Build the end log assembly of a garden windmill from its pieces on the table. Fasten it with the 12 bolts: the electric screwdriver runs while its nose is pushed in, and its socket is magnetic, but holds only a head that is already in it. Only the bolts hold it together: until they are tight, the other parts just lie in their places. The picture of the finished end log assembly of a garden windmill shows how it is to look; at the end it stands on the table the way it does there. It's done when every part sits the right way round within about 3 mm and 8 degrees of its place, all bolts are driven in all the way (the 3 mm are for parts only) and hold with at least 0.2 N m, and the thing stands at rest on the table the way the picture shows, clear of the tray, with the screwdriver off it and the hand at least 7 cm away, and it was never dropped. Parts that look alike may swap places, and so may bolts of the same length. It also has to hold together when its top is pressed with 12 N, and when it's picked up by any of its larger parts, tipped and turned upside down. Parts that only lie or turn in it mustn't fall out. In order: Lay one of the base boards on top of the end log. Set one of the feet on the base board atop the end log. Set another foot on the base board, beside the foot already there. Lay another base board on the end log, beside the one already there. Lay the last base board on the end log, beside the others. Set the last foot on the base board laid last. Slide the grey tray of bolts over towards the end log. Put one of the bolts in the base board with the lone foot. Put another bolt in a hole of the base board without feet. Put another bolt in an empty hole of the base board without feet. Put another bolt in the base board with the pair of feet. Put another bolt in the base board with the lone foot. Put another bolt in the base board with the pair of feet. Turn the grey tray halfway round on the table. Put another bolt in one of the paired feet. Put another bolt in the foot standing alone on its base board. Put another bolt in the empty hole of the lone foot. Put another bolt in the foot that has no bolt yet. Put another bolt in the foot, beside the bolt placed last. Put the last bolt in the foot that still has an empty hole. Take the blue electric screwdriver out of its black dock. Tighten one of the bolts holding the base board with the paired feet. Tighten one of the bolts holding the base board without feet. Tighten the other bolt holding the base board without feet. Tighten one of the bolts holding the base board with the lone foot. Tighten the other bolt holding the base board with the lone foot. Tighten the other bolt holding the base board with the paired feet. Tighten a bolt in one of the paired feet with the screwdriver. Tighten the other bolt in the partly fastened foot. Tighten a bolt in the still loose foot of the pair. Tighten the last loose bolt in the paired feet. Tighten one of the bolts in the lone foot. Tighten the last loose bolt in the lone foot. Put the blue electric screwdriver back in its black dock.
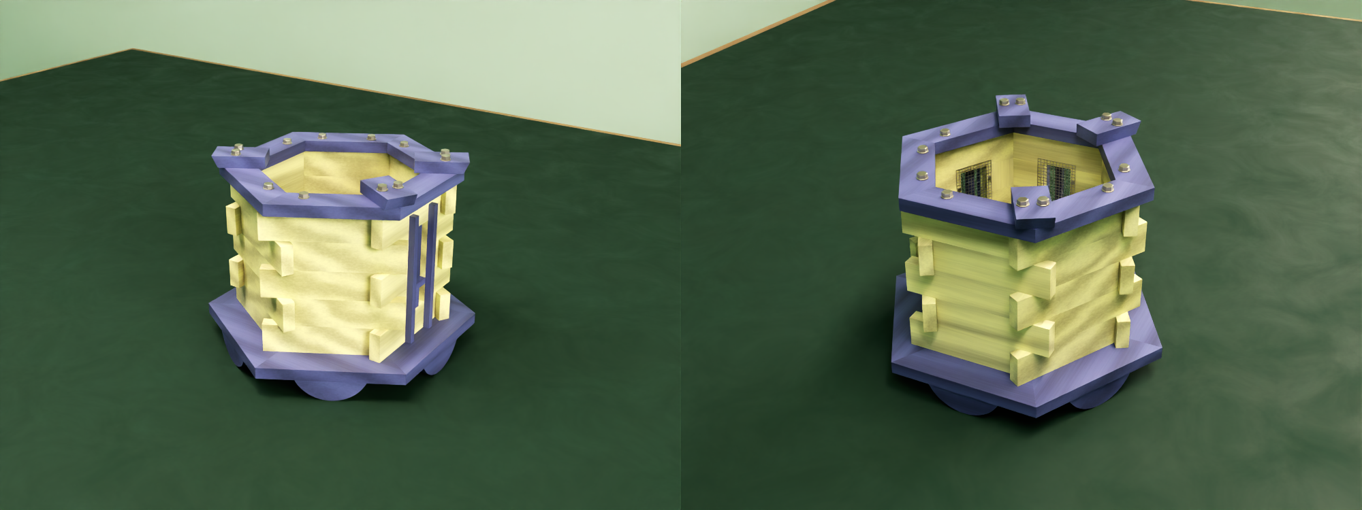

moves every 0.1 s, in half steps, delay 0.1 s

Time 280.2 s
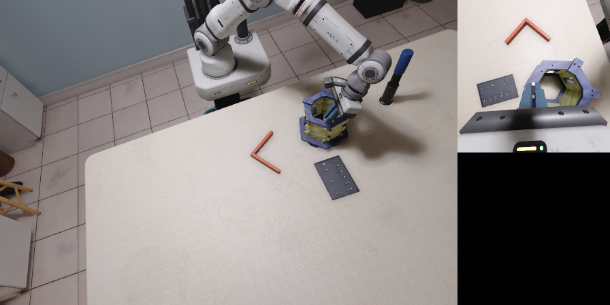C558 R548698389458591500493497600006e508610447

R500502500
R500502500
R500502500
R500504500
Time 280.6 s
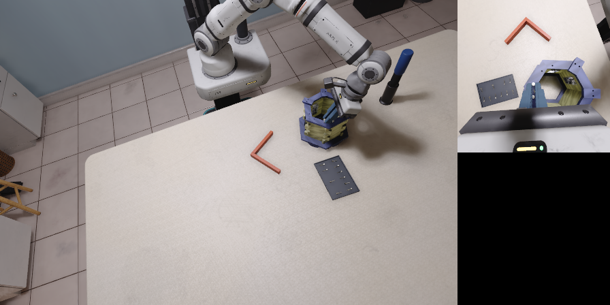C558 R548699389458591500493497600006e508610447

hold
R500502500
R500502500
hold
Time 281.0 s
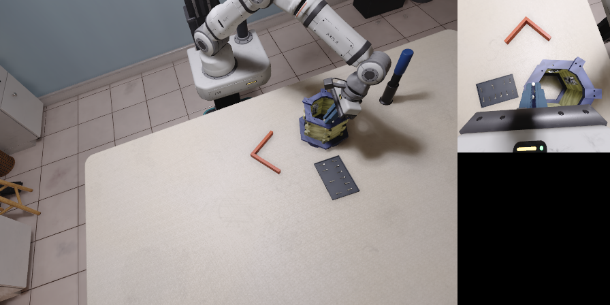C558 R548699389458591500493497600006e508610447

R500500500
hold
hold
hold
